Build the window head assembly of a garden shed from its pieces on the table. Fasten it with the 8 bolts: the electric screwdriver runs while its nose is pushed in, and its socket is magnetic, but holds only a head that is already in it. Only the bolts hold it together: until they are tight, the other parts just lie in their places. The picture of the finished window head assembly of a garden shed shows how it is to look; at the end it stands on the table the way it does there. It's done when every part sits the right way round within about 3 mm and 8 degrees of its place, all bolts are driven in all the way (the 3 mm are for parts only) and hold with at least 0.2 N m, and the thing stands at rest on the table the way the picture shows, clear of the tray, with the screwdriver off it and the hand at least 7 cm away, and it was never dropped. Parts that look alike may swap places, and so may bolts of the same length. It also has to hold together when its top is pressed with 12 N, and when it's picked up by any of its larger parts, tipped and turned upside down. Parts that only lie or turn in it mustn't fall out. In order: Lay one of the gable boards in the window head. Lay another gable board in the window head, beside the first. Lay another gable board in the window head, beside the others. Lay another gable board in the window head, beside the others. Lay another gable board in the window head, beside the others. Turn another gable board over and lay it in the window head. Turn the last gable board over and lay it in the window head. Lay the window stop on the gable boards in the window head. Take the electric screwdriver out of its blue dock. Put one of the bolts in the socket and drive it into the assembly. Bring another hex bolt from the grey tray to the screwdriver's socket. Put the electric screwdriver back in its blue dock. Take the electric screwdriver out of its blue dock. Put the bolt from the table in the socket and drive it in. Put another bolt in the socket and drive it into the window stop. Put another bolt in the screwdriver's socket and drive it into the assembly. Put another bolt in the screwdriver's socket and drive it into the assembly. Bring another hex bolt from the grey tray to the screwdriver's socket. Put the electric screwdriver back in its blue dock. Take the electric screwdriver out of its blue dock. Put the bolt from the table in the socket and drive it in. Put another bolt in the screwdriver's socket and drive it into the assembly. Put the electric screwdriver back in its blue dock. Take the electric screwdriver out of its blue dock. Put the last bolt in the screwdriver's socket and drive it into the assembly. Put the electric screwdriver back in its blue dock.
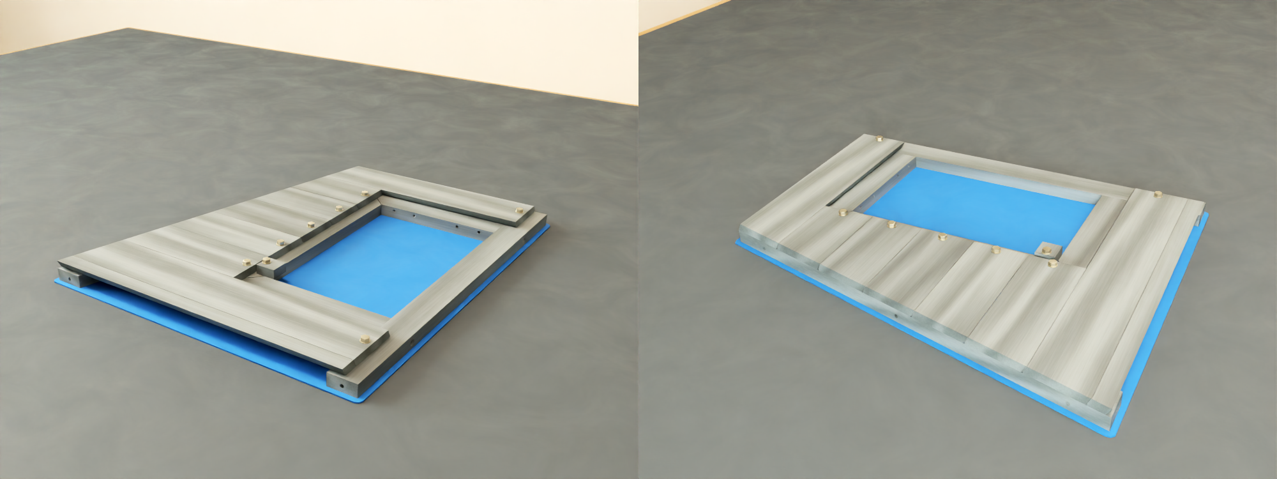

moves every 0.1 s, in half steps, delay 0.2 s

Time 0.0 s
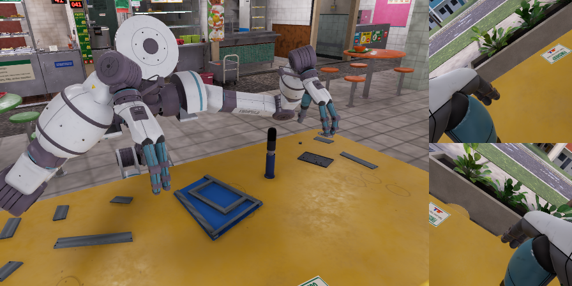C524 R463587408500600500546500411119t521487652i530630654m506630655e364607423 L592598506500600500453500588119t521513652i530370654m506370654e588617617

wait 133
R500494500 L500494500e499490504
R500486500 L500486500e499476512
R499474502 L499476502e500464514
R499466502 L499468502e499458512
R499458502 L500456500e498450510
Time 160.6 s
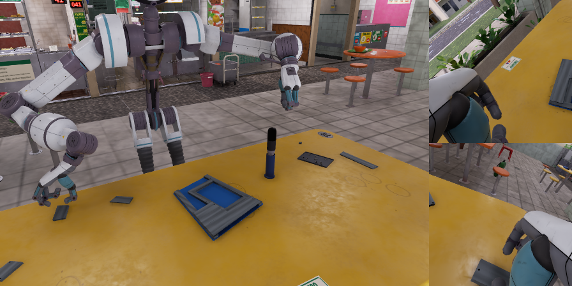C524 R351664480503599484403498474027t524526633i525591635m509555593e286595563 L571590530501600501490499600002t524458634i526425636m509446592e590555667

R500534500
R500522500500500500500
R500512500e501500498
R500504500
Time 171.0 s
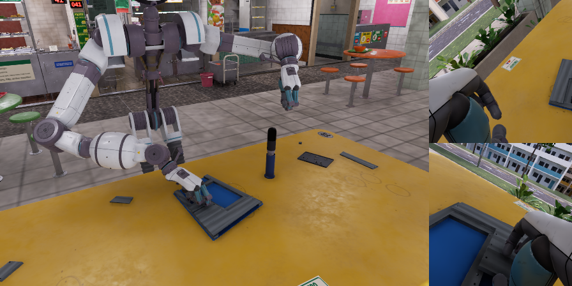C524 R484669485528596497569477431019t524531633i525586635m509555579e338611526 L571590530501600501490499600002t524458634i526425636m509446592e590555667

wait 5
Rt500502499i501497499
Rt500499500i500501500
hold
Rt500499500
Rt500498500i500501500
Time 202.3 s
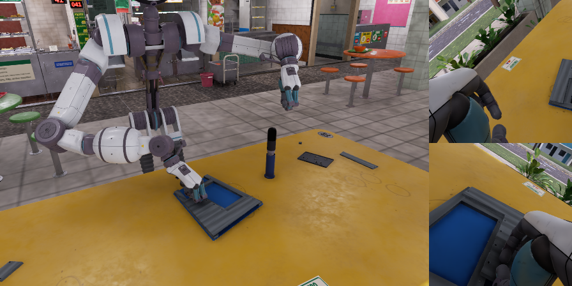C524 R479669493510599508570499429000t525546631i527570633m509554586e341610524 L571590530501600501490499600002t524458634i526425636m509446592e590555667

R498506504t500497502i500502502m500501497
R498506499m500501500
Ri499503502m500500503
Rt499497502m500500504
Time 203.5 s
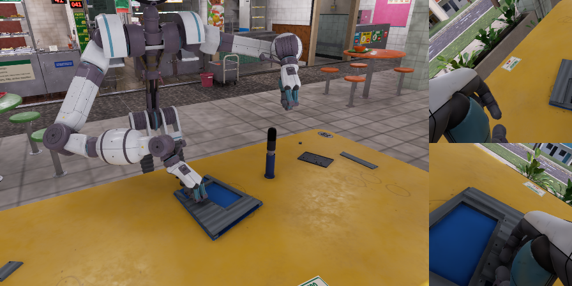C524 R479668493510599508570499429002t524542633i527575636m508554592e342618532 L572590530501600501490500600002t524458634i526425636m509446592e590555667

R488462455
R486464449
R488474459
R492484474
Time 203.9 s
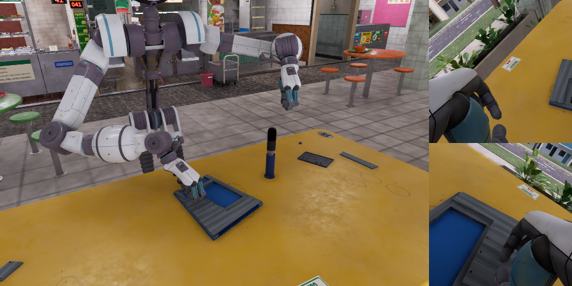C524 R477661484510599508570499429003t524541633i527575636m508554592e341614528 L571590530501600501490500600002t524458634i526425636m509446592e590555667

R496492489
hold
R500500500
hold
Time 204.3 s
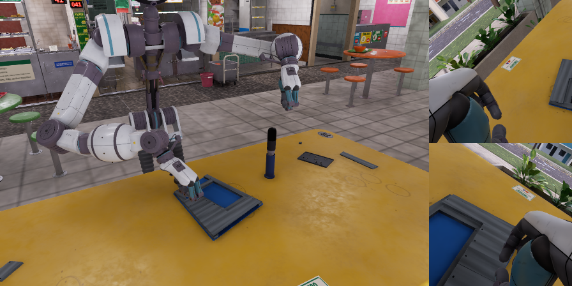C524 R476658481510599508570499429003t524541633i527575636m508554592e341612526 L571590530501600501490499600002t524458634i526425636m509446592e590555667

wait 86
Rt500496506i498506507
Rt500482516i496522517
Rt502461520i495542518
Rt500455513i497542509
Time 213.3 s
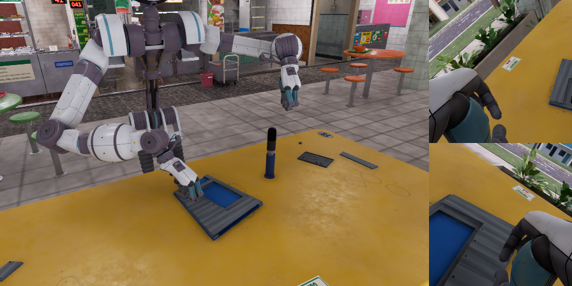C524 R476658481510599508570499429012t524536640i525583645m508554592e341612526 L571590530501600501490499600002t524458634i526425636m509446592e590555667

Rt499466504i499527501
Rt496482498i500514497
Rt497492498
hold
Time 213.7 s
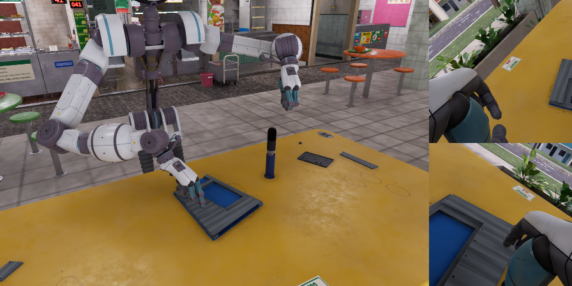C524 R476658481510599508570499429079t523490653i521626654m508554592e341612526 L571590530501600501490499600002t524458634i526425636m509446592e590555667

Ri500502500
Rt500501501i500498501
R500498500t500509501i500488502
R498492499t500513501i500485502
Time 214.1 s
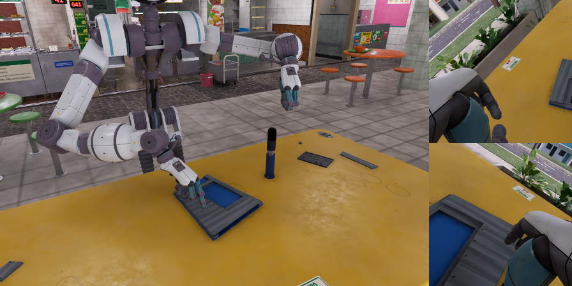C524 R476658481510599508570499429085t521487652i521629653m508554592e341612526 L571590530501600501490499600002t524458634i526425636m509446592e590555667

R496480498500502500500i500486501
R495466497502506501500t500509501i500489500
R487466494504516502500t500504499i500489500
R479472488503526504500t500502498i500489500
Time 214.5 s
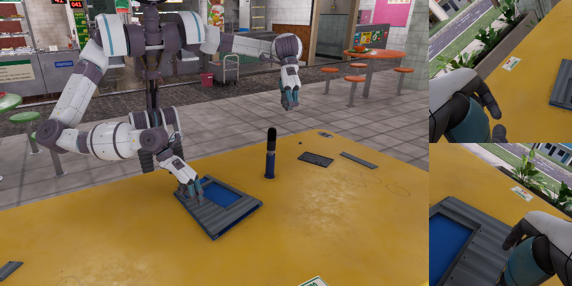C524 R475653480510599508568499426059t521502654i522609655m508554592e340611525 L571590530501600501490499600002t524458634i526425636m509446592e590555667

R474482485505534504500t500505499i500489500
R473486487506536505500t500508500i500489500e504504502
R472488485506536505500t500510500i501489500
R471488482505536504500t500511500i501489500
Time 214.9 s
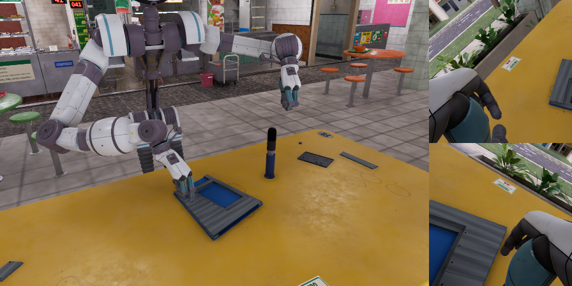C524 R470650478510599510550504414049t521506653i521597655m508554592e340612526 L571590530501600501490499600002t524458634i526425636m509446592e590555667

R468490483505536504500t500511500i500495500
R466492482506536507500t500511500i500495500
R463492480506536507500t500511500
R459492479504536506500t500511500
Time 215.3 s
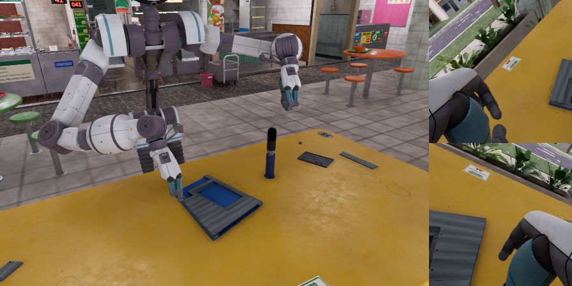C524 R462647474510599512522509403029t521521653i522588655m508554592e342614527 L571590530501600501490499600002t524458634i526425636m509446592e590555667

R456492477503536508500t500503499i500494499
R452494475505536509500t501512497i502484496m501500497e503496495
R450494474506536507500t502520494i504476493m501500496
R447494471504536506500t502517496i503483495m500500496
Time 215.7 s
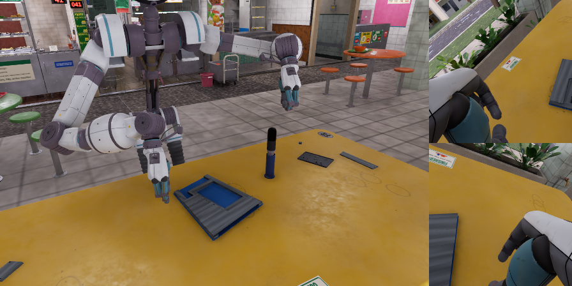C524 R453645469509599512498512401018t522529652i523581654m508554592e342614527 L571590530501600501490499600002t524458634i526425636m509446592e590555667

R446494470503536508500t499494503i498514504m500500503
R441494470503536508500m500500503
R438494468503536508500i497518504
R437494466503536508500m500501502e494492493
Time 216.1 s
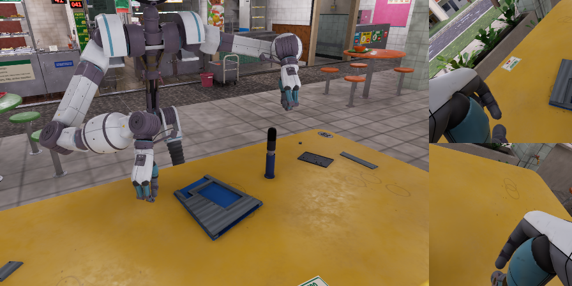C524 R441644463509599513470515406011t522535653i523580654m509554591e342614528 L572590530501600501490499600002t524458634i526425636m509446592e590555667

R437494464503534508500t500498500
R434494462503534508500
R429496462501536507500
R426496465500536509500e487490494
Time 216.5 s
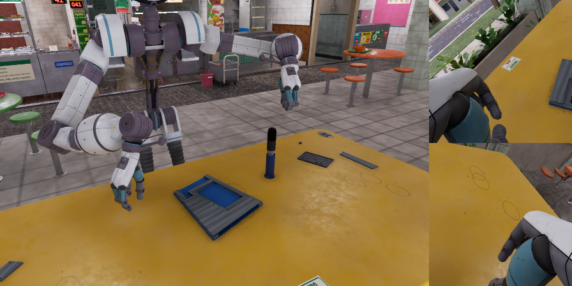C524 R427643455507599513446515417019t521531653i523586655m509555593e341613527 L571590530501600501490499600002t524458634i526425636m509446592e590555667

R426498465500534509500
R426498461499534506500e470462479
R423498462499534506500e453434464
R419494462499534506500e447424462
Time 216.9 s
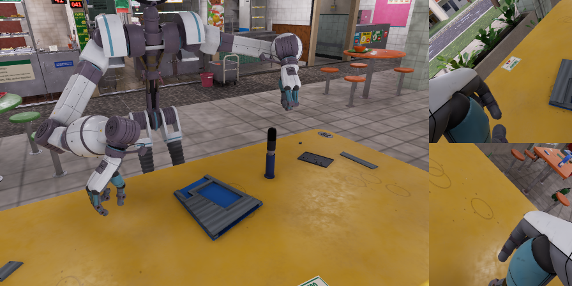C524 R409642446506599511423511437020t521530653i523586655m509555593e336609525 L572590530501600501490500600002t524458634i526425636m509446592e590555667

R418498463499532506500e456436471
R420498462500532504500e465446477
R421500461500532504500e473456483
R421502456498532504500e482466487
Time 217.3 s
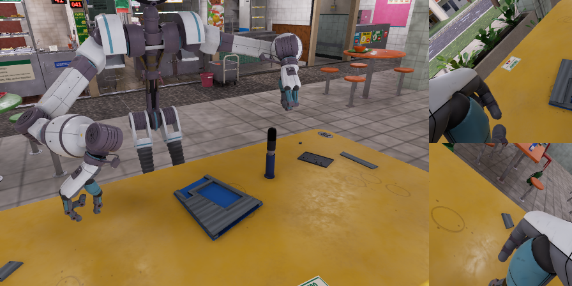C524 R394642439505599509411508455020t521530653i523586655m509555593e326595518 L571590530501600501490499600002t524458634i526425636m509446592e590555667

R419502455497534505500e487472490
R421504456497534505500
R422506459496532503500e496486494
R422506459496532503500
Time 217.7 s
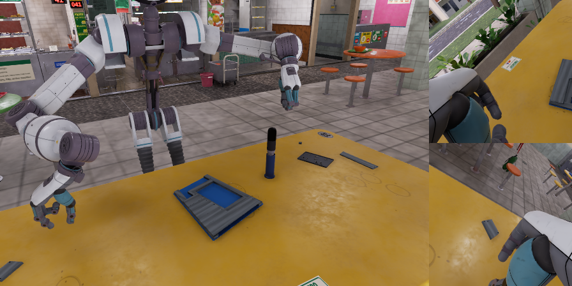C524 R376643429503600507402505479020t521530653i523586655m509555593e324589516 L571590530501600501490499600002t524458634i526425636m509446592e590555667

R421504461496534505500
R427508463496534505500
R430510465495534502500e510492489
R434512467495534502500
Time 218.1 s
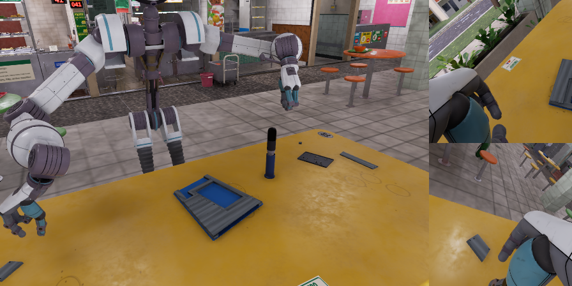C524 R357644420503600504400503507020t521530653i523586655m509555593e325587514 L571590530501600501490499600002t524458634i526425636m509446592e590555667

R439516469495534502500
R448528473496530503500
R465532481496522503500
R483532490
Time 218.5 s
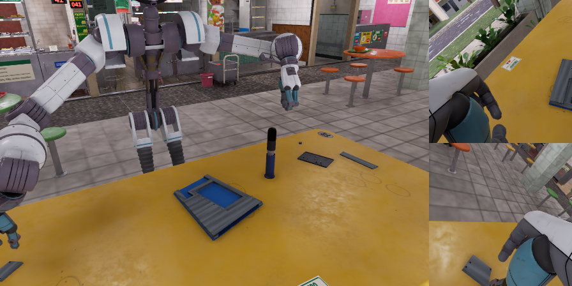C524 R345649413503600501405503531020t521530653i523586655m509555593e329586512 L571590530501600501490499600002t524458634i526425636m509446592e590555667

R496528498499502502500
R499518502
R500506500
R500502500
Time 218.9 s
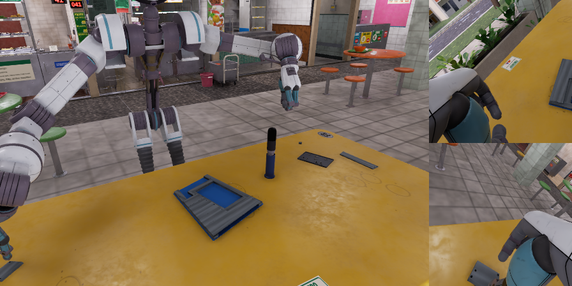C524 R343654413503600500406502533020t521530653i523586655m509555593e332588511 L571590530501600501490499600002t524458634i526425636m509446592e590555667

hold
hold
hold
hold
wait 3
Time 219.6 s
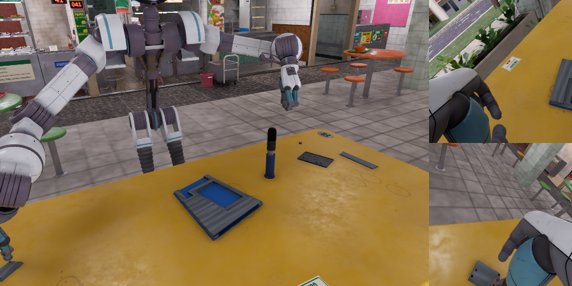C524 R343654413502600500406502533020t521530653i523586655m509555593e332588511 L571590530501600501490499600002t524458634i526425636m509446592e590555667

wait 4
R500502500
R500508500
R500518500500502500500
R499534502
R499544502500502500500
R502544501
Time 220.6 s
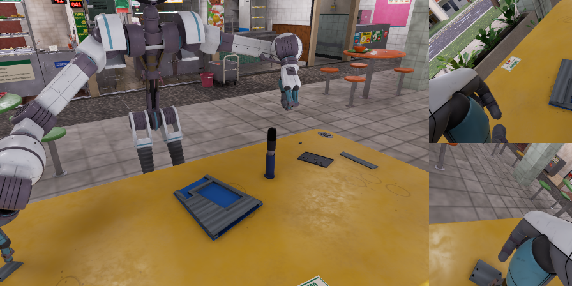C524 R343658413502600500406502534020t521530653i523586655m509555593e333589511 L572590530501600501490499600002t524458634i526425636m509446592e590555667

R503536499
R500524500e503502499
R500514500
hold
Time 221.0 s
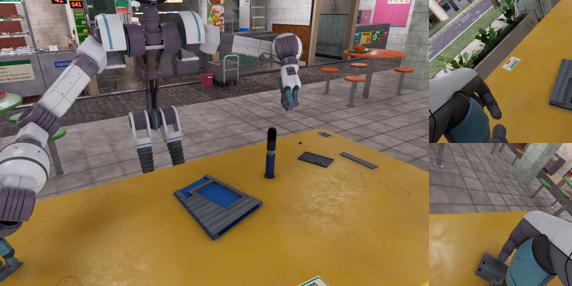C524 R343666413502600500406502535020t521530653i523586655m509555593e336591511 L572591530501600501490499600002t524458634i526425636m509446592e590555667

hold
hold
hold
hold
hold
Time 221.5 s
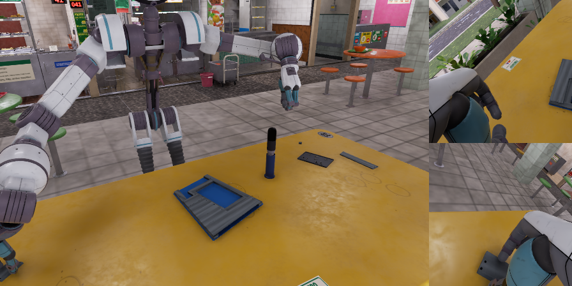C524 R343666413502600500406502535020t521530653i523586655m509555593e336591511 L572590530501600501490499600002t524458634i526425636m509446592e590555667

R500502500
R500506500
R501508498
R503510499
R503510499
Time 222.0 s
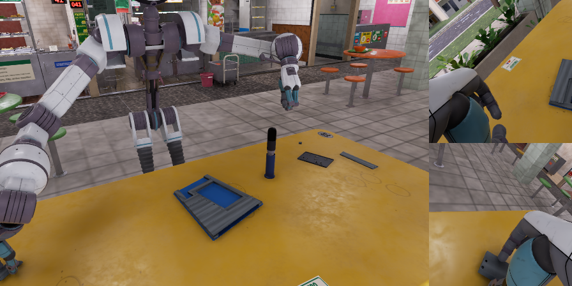C524 R343667413502600500406502535020t521530653i522586655m509555593e336591511 L571590530501600501490499600002t524458634i526425636m509446592e590555667

hold
R503508499
R502506501i500499501
R500508500
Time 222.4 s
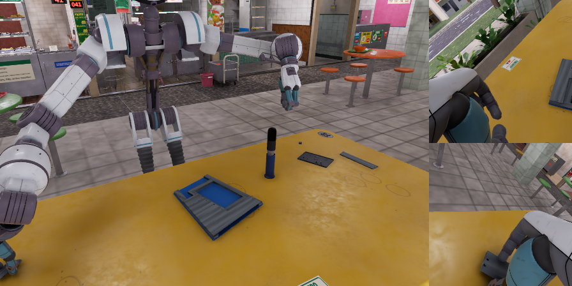C524 R343667413502600500406501535020t521530653i522586654m509555593e337591511 L572590530501600501490499600002t524458634i526425636m509446592e590555667

R497508501
Ri500499500
R499508502
R497508501
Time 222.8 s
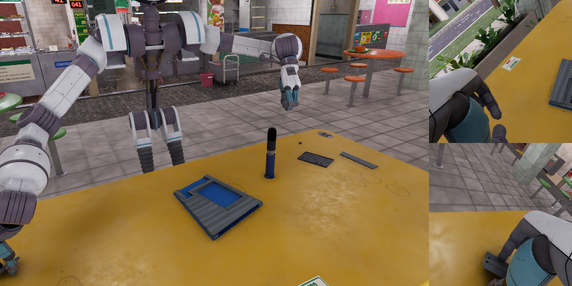C524 R342667413502600500406501535020t521530653i522586655m509555593e336591511 L571590530501600501490499600002t524458634i526425636m509446592e590555667

R497508501
R497506501
R495506502
R492506503i500501500
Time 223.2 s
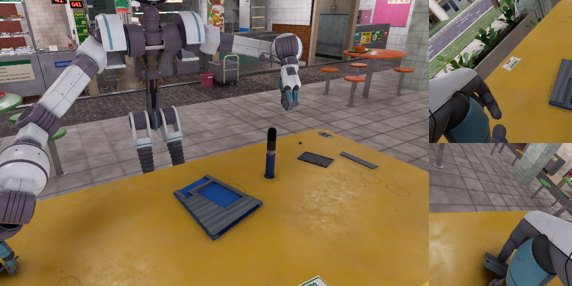C524 R342667413502600500406502535019t521530653i523585655m509555593e335591511 L572590530501600501490499600002t524458634i526425636m509446592e590555667

R490506502
R490506502i500503500
hold
Ri499505501
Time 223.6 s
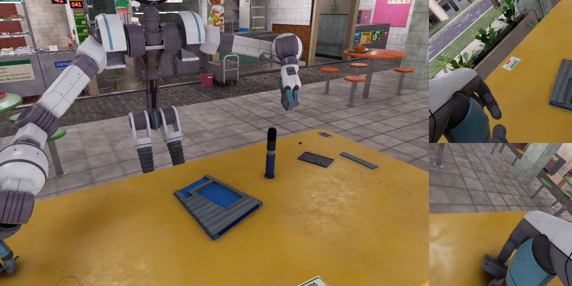C524 R340668414502600500406502535018t521530653i523582654m509555593e334591512 L572590530501600501490499600002t524458634i526425636m509446592e590555667

Ri499506501
Ri499507501
Ri499507501e544566528
Rt500502500i499505501
R497506507500502500500t500506500i500496500
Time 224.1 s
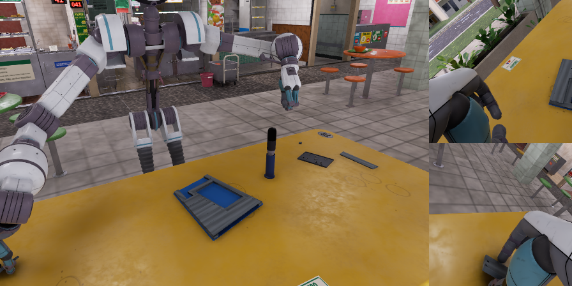C524 R340667413502600499406503534021t521530653i522587655m509555593e336595513 L571590530501600501490500600002t524458634i526425636m509446592e590555667

R498502504496502498500i500495500
R499500502495502496500t500506500i500495500
R499500502497502492500t500505500i501494500
R502500501498502490500t500504500i501494500
